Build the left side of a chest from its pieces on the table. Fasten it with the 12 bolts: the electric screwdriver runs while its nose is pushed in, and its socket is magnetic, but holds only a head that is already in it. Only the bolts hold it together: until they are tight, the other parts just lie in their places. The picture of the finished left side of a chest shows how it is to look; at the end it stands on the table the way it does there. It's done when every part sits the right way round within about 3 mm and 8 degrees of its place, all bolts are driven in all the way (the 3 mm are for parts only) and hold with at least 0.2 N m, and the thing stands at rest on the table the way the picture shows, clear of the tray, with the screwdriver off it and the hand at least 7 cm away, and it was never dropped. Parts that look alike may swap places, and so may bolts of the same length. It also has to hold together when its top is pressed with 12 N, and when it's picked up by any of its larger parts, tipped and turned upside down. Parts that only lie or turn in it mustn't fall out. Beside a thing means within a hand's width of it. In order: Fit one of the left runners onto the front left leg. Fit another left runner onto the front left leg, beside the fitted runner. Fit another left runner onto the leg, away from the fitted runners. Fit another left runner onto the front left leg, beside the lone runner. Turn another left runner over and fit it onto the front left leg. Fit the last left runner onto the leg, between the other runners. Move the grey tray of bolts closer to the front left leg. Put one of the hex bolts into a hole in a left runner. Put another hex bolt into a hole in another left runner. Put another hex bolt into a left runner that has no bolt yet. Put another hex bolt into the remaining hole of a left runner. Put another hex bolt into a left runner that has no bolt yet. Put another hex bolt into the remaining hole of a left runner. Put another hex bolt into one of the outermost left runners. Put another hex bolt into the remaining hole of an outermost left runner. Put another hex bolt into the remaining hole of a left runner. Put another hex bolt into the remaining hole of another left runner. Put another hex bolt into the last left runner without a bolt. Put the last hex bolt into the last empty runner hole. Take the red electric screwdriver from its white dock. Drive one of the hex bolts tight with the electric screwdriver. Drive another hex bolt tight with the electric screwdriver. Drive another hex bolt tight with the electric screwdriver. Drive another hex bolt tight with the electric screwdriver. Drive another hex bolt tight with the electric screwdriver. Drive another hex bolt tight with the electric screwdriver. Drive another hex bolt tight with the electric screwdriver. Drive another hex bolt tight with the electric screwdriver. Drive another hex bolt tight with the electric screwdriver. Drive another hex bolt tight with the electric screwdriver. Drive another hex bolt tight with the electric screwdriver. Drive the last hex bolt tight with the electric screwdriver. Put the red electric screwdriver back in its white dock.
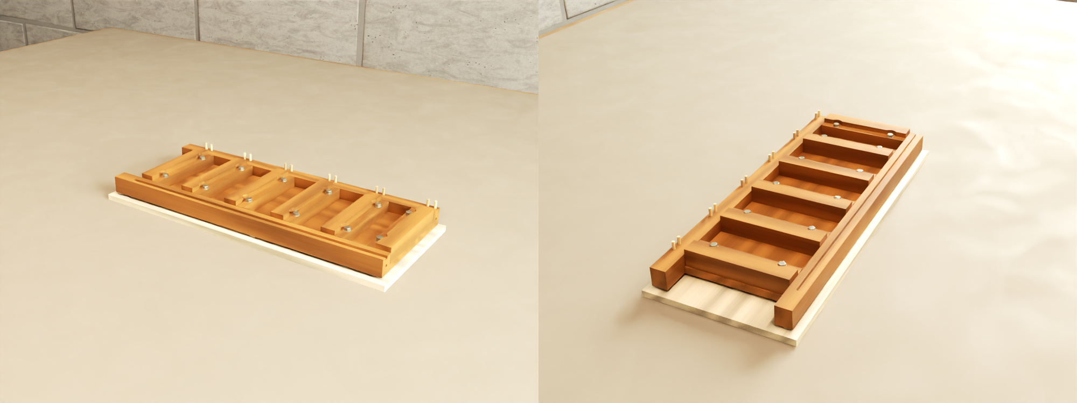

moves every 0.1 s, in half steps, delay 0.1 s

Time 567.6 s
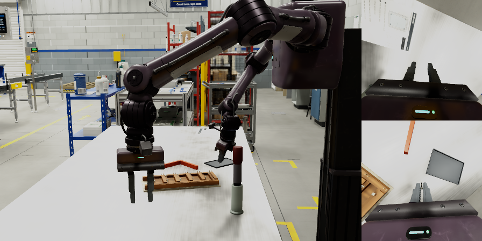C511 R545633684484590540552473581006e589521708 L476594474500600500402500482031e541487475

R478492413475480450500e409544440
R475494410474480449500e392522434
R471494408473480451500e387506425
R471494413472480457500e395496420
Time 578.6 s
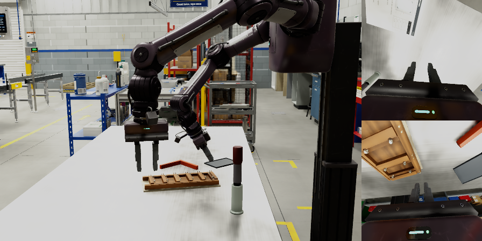C511 R533625667549587502503495600011e543512694 L478582499500600500402500482031e544475499

B500436500
L504498502 B500436500
B500438500
B500442500
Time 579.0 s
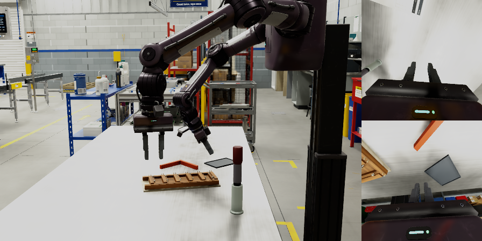C511 R536625695549587502503495600011e545512722 L480582527500600500402500482031e546475528

B500448500
B500454500
B500462500
B500471500
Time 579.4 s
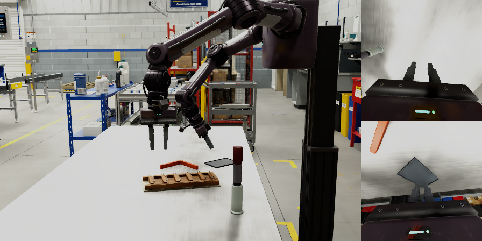C511 R537625717549587502503496600011e547512745 L482582550500600499402500482031e548475551

B500481500
B500491500
hold
hold
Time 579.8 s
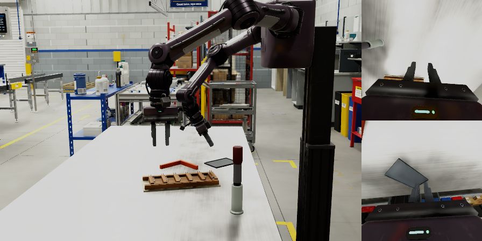C511 R538626729549587502503496600011e548512755 L483582561500600499402500482031e549475561

hold
hold
hold
hold
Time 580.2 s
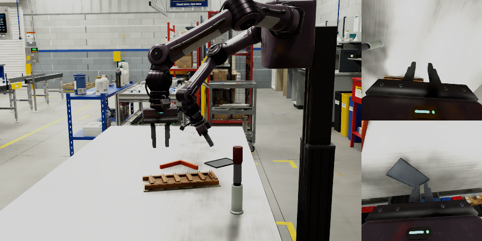C511 R538625727549587503503495600011e548512754 L483582559500600500402500482031e549475560

hold
hold
hold
hold
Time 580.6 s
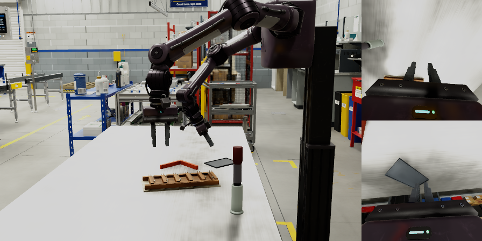C511 R538625728549587502503495600011e548512755 L483582560500600500402500482031e549475561

hold
hold
L503496504
hold
